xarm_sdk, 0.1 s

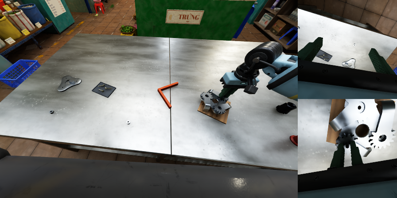R 534 -349 60, 0 0 -100, 0 100 0, 16. L 292 406 315, 1 1 -100, 0 100 1, 110. Base. Camera 210 3 461, 58 3 -82, 5 -100 0
right.set_servo_cartesian([534.4, -349.0, 60.1, -179.8, -0.1, -179.9])
right.set_gripper_position(120)
left.set_servo_cartesian([291.9, 405.6, 315.5, 179.6, 0.4, -179.9])
left.set_gripper_position(850)
base.move(0.0, 0.0, 0.0)

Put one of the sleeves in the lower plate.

right.set_gripper_position(228)
left.set_servo_cartesian([292.0, 405.6, 315.4, 179.6, 0.4, -179.9])
base.move(0.0, -0.1, 0.0)
